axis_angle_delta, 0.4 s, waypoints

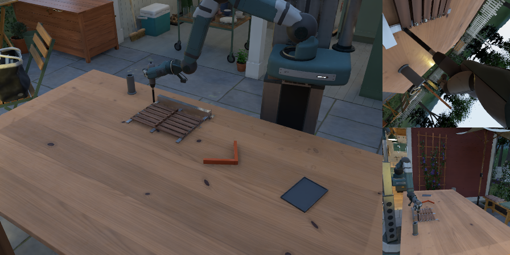R 54 -681 165, -57 -81 -16, 82 -56 -12, 0, tips 35 62 104, 20 36 69, 5 35 71. Base. Camera 1469 41 880, -79 -28 -55, -32 95 -1

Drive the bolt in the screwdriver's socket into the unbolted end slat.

position: 0.0 0.0 0.1; rotation: -0.83 0.25 0.50 0.2; thumb: 0.0 0.3 -0.1; index: 0.0 1.0 -1.1; middle: 0.0 0.7 -1.7
base: 0.0 0.0 0.0
